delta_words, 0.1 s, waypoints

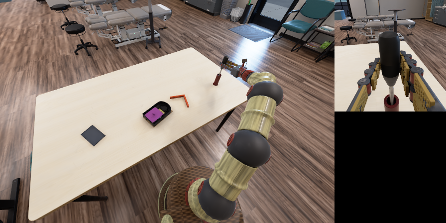R 462 576 897, -38 18 91, 92 -1 39, 36. Base. Camera 794, 0 81 59, 100 0 0

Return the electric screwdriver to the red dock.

R down 35 tipaway 0 close 36 B500499500
